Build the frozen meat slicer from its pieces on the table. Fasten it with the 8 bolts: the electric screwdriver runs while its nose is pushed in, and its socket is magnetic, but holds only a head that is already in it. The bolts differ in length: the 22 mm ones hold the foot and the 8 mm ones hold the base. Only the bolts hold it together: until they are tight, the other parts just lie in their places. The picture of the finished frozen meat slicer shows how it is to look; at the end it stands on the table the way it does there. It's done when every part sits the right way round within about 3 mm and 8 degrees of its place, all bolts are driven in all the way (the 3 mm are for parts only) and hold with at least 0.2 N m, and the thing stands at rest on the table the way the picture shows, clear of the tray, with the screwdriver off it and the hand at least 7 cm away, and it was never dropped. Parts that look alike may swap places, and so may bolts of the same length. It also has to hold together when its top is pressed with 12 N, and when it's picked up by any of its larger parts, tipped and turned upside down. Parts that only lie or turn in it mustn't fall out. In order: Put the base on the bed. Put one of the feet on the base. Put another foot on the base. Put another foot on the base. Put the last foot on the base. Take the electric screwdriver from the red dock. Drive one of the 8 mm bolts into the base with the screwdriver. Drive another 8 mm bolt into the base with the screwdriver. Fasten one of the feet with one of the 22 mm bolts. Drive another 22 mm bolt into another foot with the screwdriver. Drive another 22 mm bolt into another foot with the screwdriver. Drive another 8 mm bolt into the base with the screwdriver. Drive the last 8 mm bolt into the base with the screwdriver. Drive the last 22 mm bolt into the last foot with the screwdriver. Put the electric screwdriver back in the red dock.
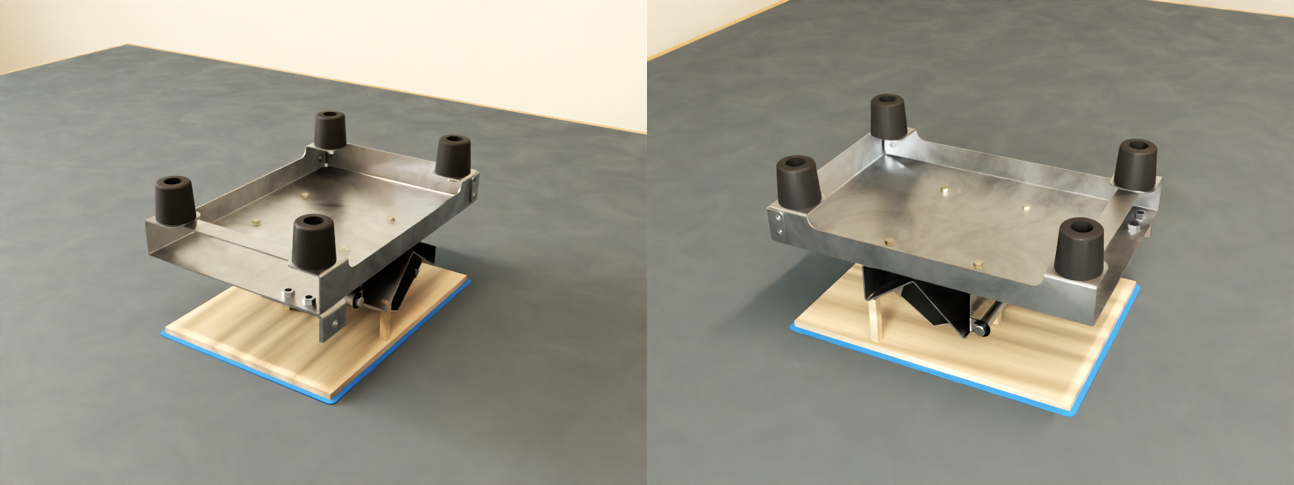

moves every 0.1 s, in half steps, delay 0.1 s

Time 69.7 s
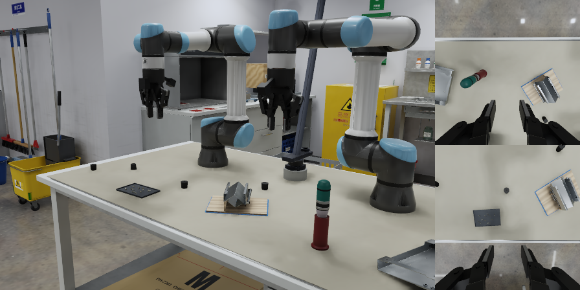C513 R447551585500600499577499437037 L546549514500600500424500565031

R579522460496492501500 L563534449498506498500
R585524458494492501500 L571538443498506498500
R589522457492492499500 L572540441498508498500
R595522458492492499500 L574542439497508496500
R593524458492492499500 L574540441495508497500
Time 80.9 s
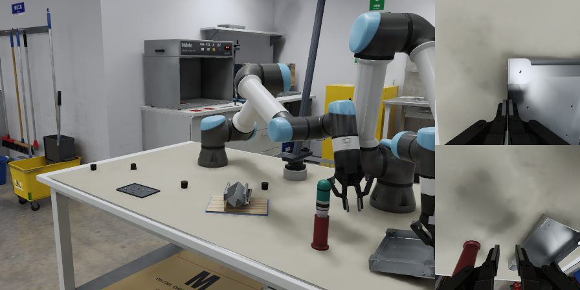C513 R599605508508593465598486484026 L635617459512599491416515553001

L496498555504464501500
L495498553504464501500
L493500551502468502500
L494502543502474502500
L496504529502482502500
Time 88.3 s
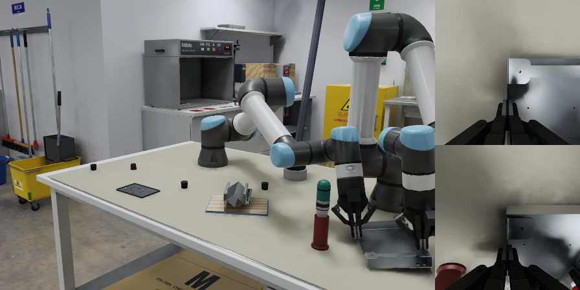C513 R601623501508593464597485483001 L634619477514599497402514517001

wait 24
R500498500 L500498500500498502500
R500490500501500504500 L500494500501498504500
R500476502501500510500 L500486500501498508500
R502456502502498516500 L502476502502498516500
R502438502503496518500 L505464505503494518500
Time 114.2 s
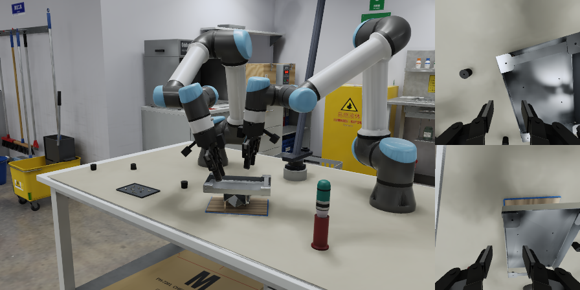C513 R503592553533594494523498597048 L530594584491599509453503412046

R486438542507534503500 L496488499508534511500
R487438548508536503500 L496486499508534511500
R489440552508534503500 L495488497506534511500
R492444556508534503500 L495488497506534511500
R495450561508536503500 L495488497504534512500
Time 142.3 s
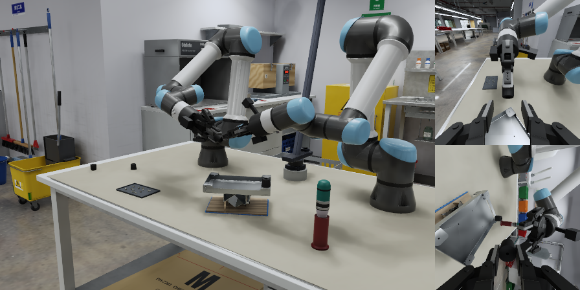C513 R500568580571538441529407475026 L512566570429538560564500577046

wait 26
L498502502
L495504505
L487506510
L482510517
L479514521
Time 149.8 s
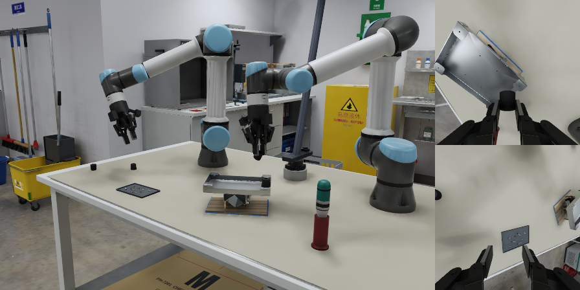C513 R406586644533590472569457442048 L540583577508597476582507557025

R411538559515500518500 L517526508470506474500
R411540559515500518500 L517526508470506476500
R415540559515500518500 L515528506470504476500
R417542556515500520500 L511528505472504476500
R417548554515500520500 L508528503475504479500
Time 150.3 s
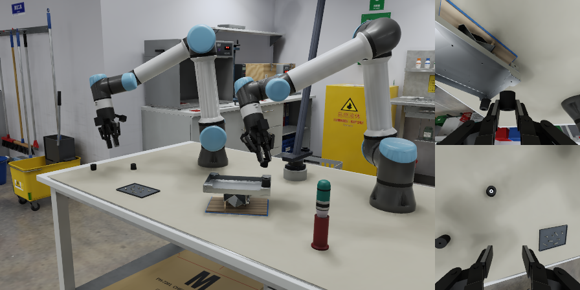C513 R383597660519597484575475438048 L544590579528582450586503552025

R416552550517500518500 L506526501482502484500
R418554548515502518500 L504522501488500490500
R427554543513502518500 L502518502495500495500
R443552536512500514500 L502512500
R461542524510500511500
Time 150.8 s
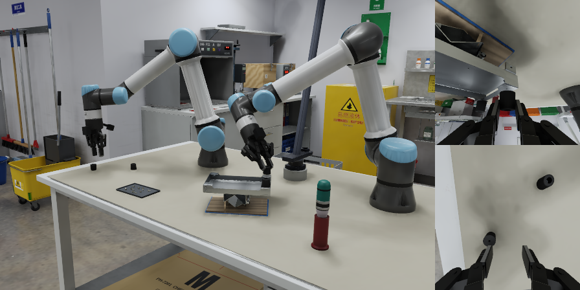C513 R362610672505600496577494436048 L545596579535572440586500550025

R478530513505500507500 L500502500
R489514506503500506500
R496506503
hold
hold
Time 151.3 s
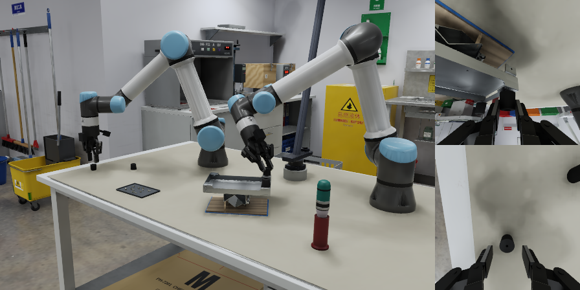C513 R358616675501600500577499436048 L545596579535572440586500550025

hold
hold
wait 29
R500504500
R500508500 L500502500
R500516500 L498504498
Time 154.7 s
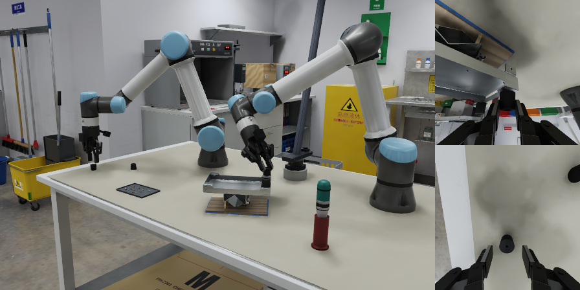C513 R358617675500600500577500436048 L545596579535572440586500550025

R498522500 L498506498
R498524500 L500506498
R498518500
R500510500
hold
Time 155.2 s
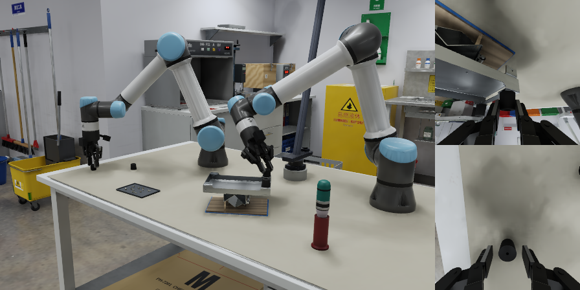C513 R357622675501600500577500436048 L545597579535572440586500550025

hold
R500498500500500500460 L500502500500500500521
R500500500500500500460
R500500500500500500460
R500502500500500500490
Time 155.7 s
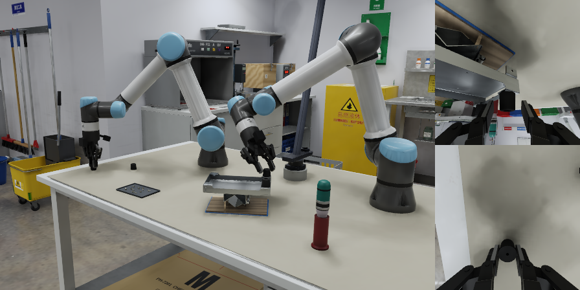C513 R357621675500600500577500436026 L545598579535572440586500550046

R500502500500500500490
R500502500500500500490
hold
R500494500 L500494500
R500486500 L500488500
R505470495498500498500 L500478500502500502500
R516456488497500496500 L498468500505500505500
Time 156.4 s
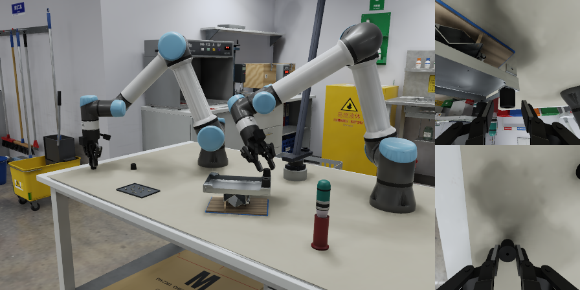C513 R358618675501600499577499436026 L545595579535572440586500550046

R535444475495500493500 L496464499512498510500
R555446464490500487500 L494468499518498514500
R568450454488500486500 L492472499523496517500
R575454447488500484500 L490474497525494521500
R581458444485500482500 L488478498528496524500
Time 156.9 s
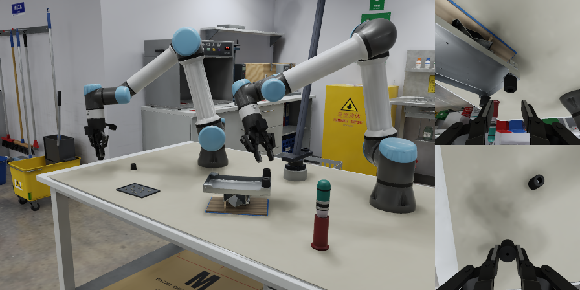C513 R371606666509599492576489436026 L544587579527584452585503552046

R587462441485500482500 L484478498530496524500
R587464441485500482500 L483480496530496524500
R585466441485500482500 L483480494528496524500
R585468441485500482500 L483480494528496524500
R587470443487500482500 L481480495528496524500
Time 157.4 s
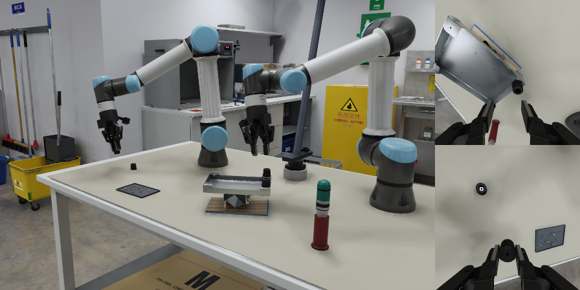C513 R393596651523595480573470439026 L539582578507597477582507557046

R589472443485498482500 L479482495528496524500
R591476443485498482500 L479484495530496524500
R591476443485500482500 L479484495530496524500
R589478441485500482500 L479484495528496524500
R588478439485500482500 L477486495528496524500
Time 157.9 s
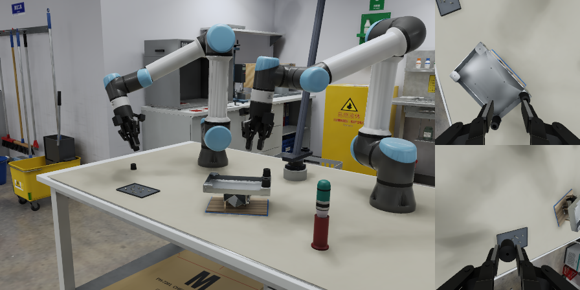C513 R418588635537588469567452444026 L533577576486599503577509563046

R589478441485500482500 L475486493529496522500
R589478441486500484500 L475486492529496522500
R587480441486500484500 L475488492530494524500
R587480443485500482500 L477488491528494524500
R589480441485500482500 L477490493528496524500
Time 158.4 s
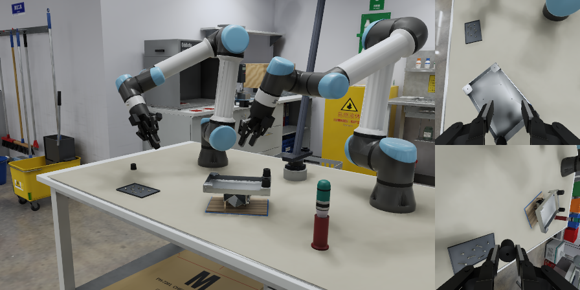C513 R444582618550576458558435452026 L526573574462588529572508569046

R589480441486500484500 L477490493530496524500
R589480441485500482500 L475492493530496524500
R587480443485500482500 L475490492528496524500
R587480441485500482500 L473490492530496524500
R586480439486502484500 L475490492530496524500
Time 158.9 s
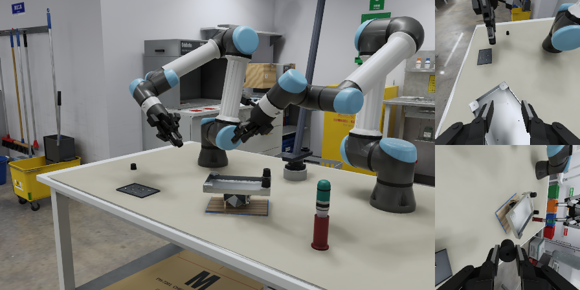C513 R467577602561562450548422460026 L519569572443567548568505573046

R587480441486502484500 L475490492530496524500
R587478441483502482500 L477490493528496524500
R589480443483500482500 L479490493525496523500
R587480445486500484500 L483492494521496517500
R579478448488502484500 L490496497514498510500
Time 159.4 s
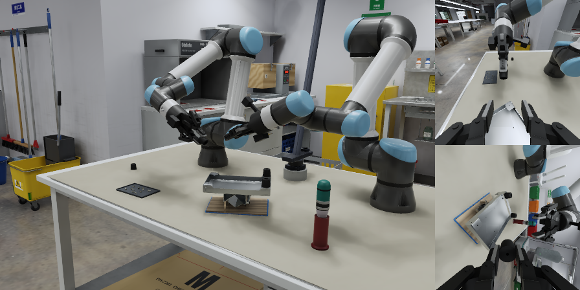C513 R489572588568548444537412469026 L514566570431544557564502576046

R561482457488502488500 L494500499509500507500
R538488472491500491500
R520494485
R507498495
L500500500
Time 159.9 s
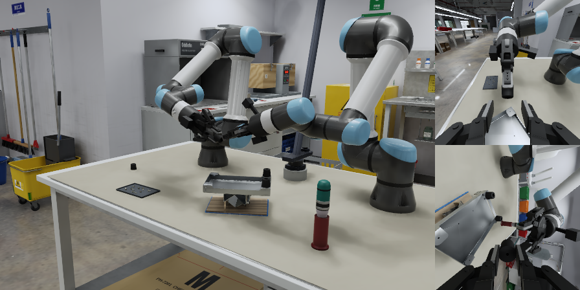C513 R501568580571539441530408475026 L512566570429538559564500577046

hold
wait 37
L497500505
L491504507
L486508512
L480510517
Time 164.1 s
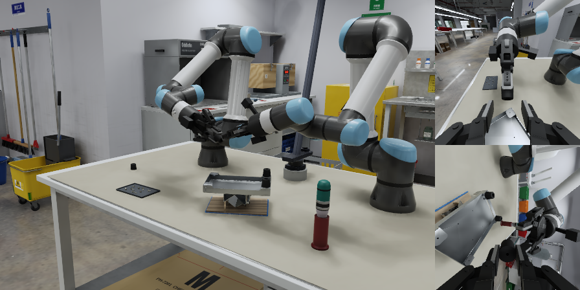C513 R501568580571539441530408475026 L511567571429538559564501577046

L479514519
L479514519502498500500
L484510514
L491506507500500500500
L496502503
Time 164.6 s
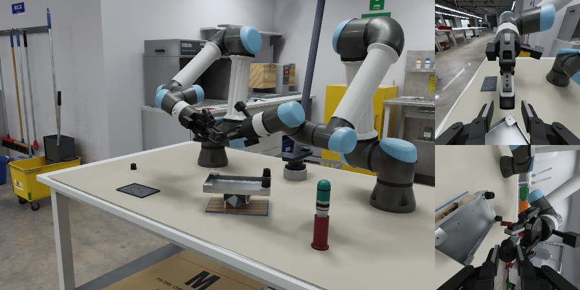C513 R501568580571539441530408475026 L506569576429538559564500577046

hold
hold
L500502500500500500460
L500500500500500500460
L500500500500500500460
hold
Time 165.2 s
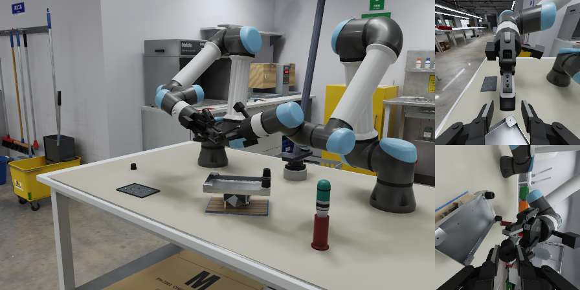C513 R501568580571538441530408475026 L506570576429538559564500577046

hold
hold
L500500500500500500464
hold
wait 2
R500498500500500500522
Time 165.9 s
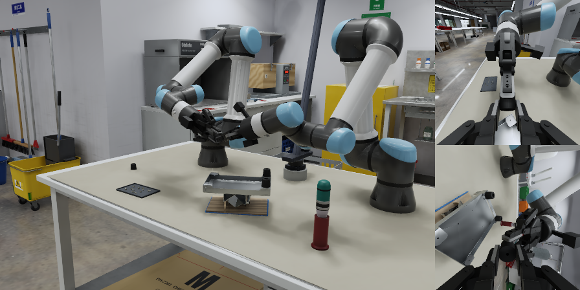C513 R501568580571539441530408475026 L506570576429538559564500577025

hold
R500500500
hold
hold
hold
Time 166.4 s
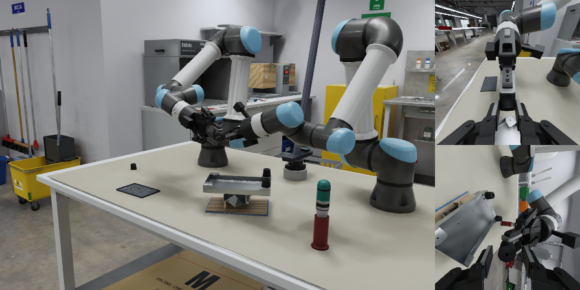C513 R501568580571539441530408475048 L506570576429538559564500577025

hold
R495498505 L506498497
R487494510 L511496492498500498500
R472490518 L514494484493500493500
R459490526503500504500 L515496478486502488500
R443492538507500509500 L511500476477504481500
R426498547512500512500 L505504477472504476500
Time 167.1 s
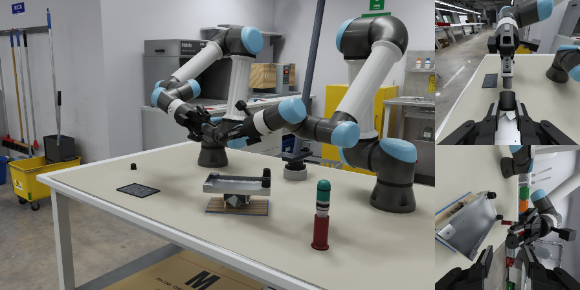C513 R493566585570540441531408474048 L509569572432546557565501576025

R416506550514500516500 L499508478470504474500
R413514553517498518500 L495510479468504474500
R415518555517498520500 L491512481468504474500
R417520558517500520500 L488514484468502474500
R418524562519500520500 L486516486468502474500
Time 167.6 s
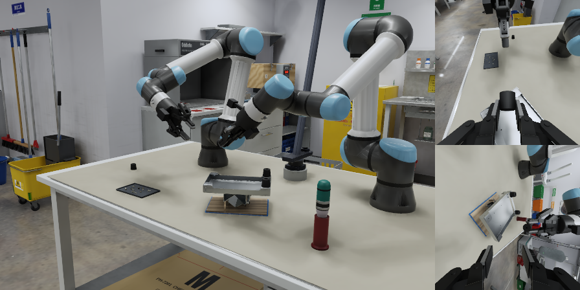C513 R471569599562557447544418463048 L508572566449574543569506572025

R422528564519498520500 L484516488470504474500
R422530566519498521500 L484516488470504474500
R423530568519500521500 L482516488470504476500
R425534569517500520500 L482516488468504476500
R429538569517500520500 L482518490468504474500
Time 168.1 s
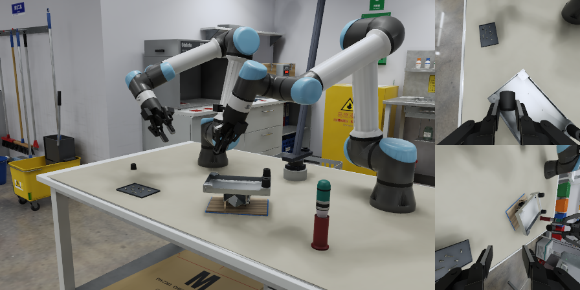C513 R450576617551575457557434452048 L503577563470593522574508567025

R430536573519500520500 L485516492470504474500
R430534575519500521500 L485518492470504476500
R432534572517500522500 L485518492470504476500
R432538572519500521500 L485520494470504476500
R434540576519500521500 L485520494470504476500
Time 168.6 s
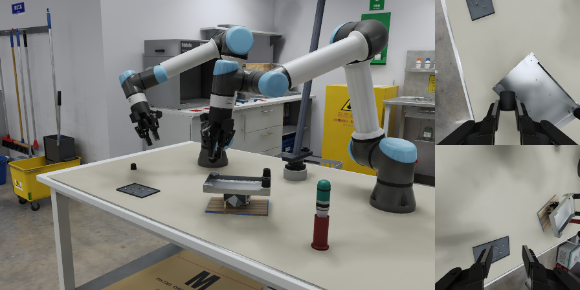C513 R431586636536588469567452444048 L499581560493600495578508561025

R436542578519500521500 L485520492468504474500
R439546579517500520500 L487520492468504474500
R440548577517500520500 L489522495470504476500
R444550577519500521500 L489524495470504474500
R448552576519500521500 L489524495470504474500
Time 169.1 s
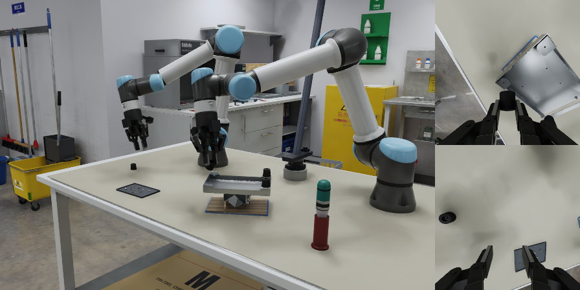C513 R416597655522596481573471439048 L496586559513595471582506557025

R452556577517500522500 L489522495470504474500
R458560575517500522500 L491522495470504476500
R467558565517500520500 L493524495473504478500
R477550552514500516500 L495522497475504479500
R487536534 L497522496482502486500
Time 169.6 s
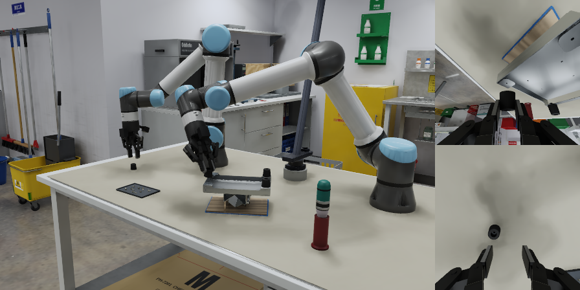C513 R404613676504600497577495436048 L494592557533576444586501552025

R492522517505500505500 L500520498491502491500
R497510507 L502514498
L500510500
hold
hold
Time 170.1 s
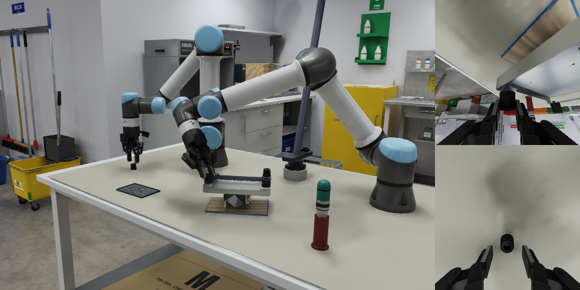C513 R403617679501600500577499436048 L493596557536571439586499551025

hold
hold
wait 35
R500504500
R500510500 L502502500
R500518500 L500504500
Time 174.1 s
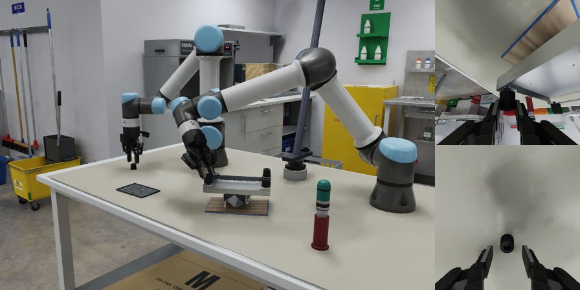C513 R403618679501600500577499436048 L494596557536571439586499551025

R500522500 L500506500
R500522500 L500506500
R498516500 L500506500
R500508502
R500502502
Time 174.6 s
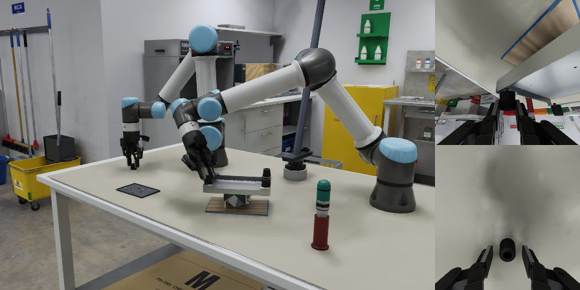C513 R403623680501600500577499436048 L494597557536571439586499551025

R500500500
R500500500500500500460 L500502500500500500521
R500500500500500500460
R500500500500500500460
R498502500500500502490 L500500500
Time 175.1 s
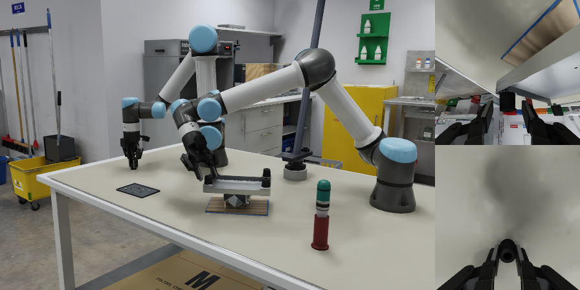C513 R402623680501600500577499436025 L494598557537570439586499551046

R500502500500500500490
R500502500500500500490
R500500500
R500494500 L500494500
R500486498 L500486500
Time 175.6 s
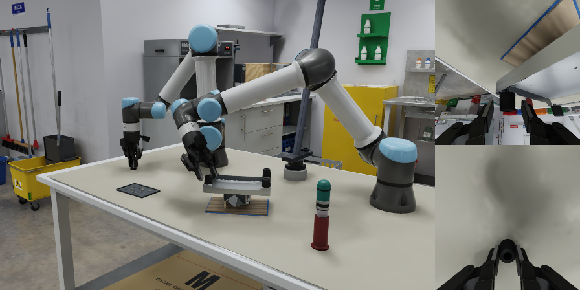C513 R403622680500600500577500436025 L494597557536571439586499551046

R503470490 L504472497500498502500
R507458479 L509462495501494504517
R517450461 L516454488501486508500
R529448445 L525454478501478510500
R539450434 L536456469502472514500
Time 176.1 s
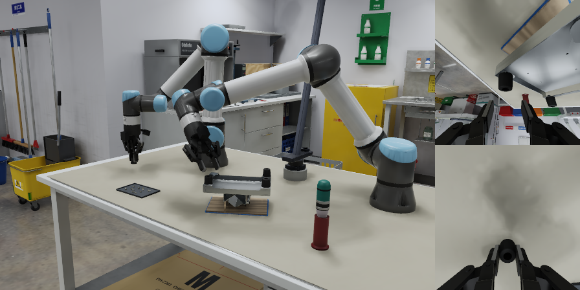C513 R406611672500600500577500436025 L497587554538573443581504559046

R546456427 L546462465502468516500
R550462422 L547468463502466516500
R553462420 L549472463502466516500
R555466421 L549474461502466516500
R558470425 L551474458502466516500
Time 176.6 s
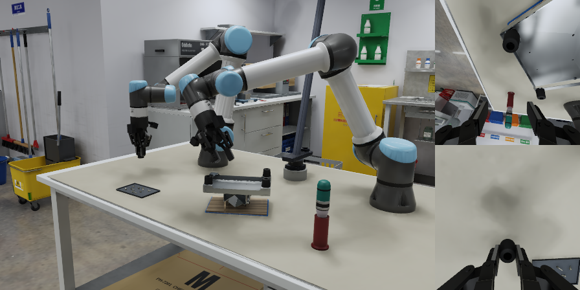C513 R420600651500600501577501436025 L510578544542580457557514581063

R562472426 L551476458502466516500
R564474426 L551476458500466516500
R568478428 L553480458500466516500
R568482428 L555482458502468516500
R570484425 L553484458502468516500
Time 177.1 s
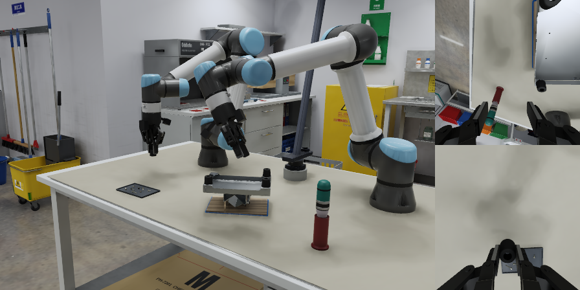C513 R436594633500600501577501436025 L523573534541586470530519594063

R570484427 L553488458502466516500
R571486429 L553492458503466518500
R571488433 L555492458501468518500
R573490433 L554492456500468516500
R573490431 L554490454502466516500
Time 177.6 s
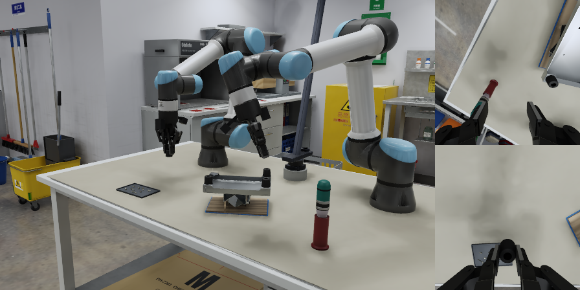C513 R457590613500600501577501436025 L539570521533593484493519598063

R575492429 L554492456502466516500
R577494430 L555496458500466516500
R578498436 L553500458500468516500
R580502440 L552500456501468518500
R581510446 L553502458500468516500
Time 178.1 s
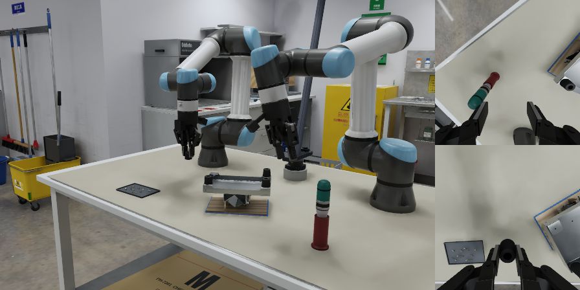C513 R476588597500600501577501436025 L552569510522597493463515592063

R580518450 L554506456502466516500
R575522459 L554512456502466516500
R566526466 L554516456500466516500
R547526477 L549522459500470516500
R529522488 L541530462500472514500
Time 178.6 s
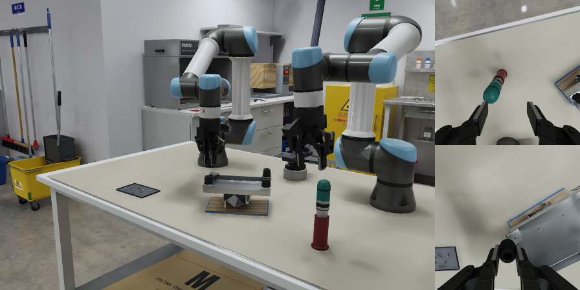C513 R497594585500600501577501436025 L568573497506600500432504573063

R512516496 L530538471499478510500
R502510498 L520542483499484508500
R500506498 L511544492
L504546499
L500544500
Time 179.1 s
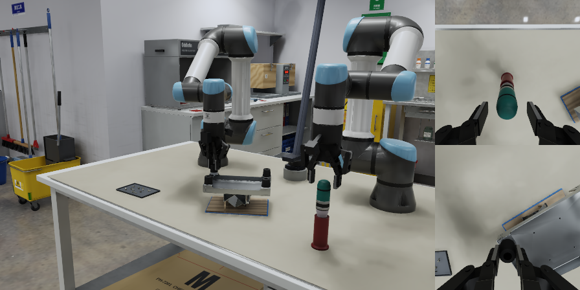C513 R498597585500600500577500436025 L573583493500600501423500564063

L500540500
L500532500
L500520500
L500510500
hold
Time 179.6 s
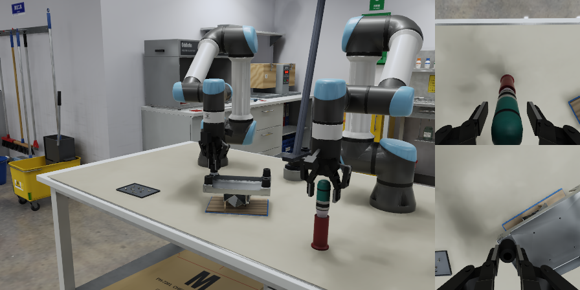C513 R498597585500600500577500436025 L573592493500600500424500565063

L500500500
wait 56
L500500500500500500460
R500502500 L500500500500500500460
R498504500 L500500500500500500460
R498506500 L500502500500500500490
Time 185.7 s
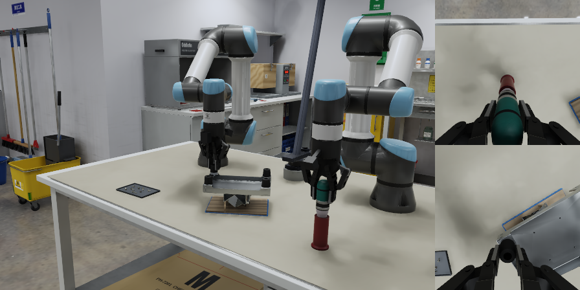C513 R498597585500600500577500436025 L573592493500600500424500565035

R498506500 L500500500500500500490
R500506500 L500494500500500500490
R502504500 L500482500
R502502500 L500462500
R500500500500500500521 L500444500
